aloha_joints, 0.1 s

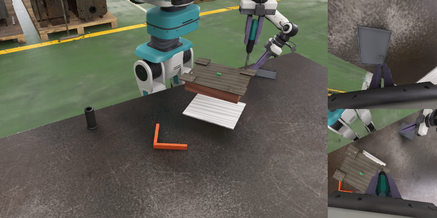R joints 100 15 -86 68 -81 100 -75, 530 -68 325, -3 3 -100, 77 64 0, 27. L joints 57 40 -72 66 -85 92 59, 434 242 44, -40 -31 -86, 60 -80 1, 8. Torso joints 408. Base. Camera 1045 -1125 802, -56 58 -59, 72 69 0
[1.003, 0.692, -1.253, 1.149, -1.482, 1.599, 1.030, 0.06, 1.751, 0.264, -1.494, 1.190, -1.413, 1.743, -1.315, 0.21, 0.408, 0.000, 0.000, 0.000]

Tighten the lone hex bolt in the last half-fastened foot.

[1.003, 0.691, -1.253, 1.147, -1.482, 1.599, 1.030, 0.07, 1.746, 0.265, -1.496, 1.191, -1.415, 1.738, -1.315, 0.00, 0.408, 0.000, 0.000, 0.000]
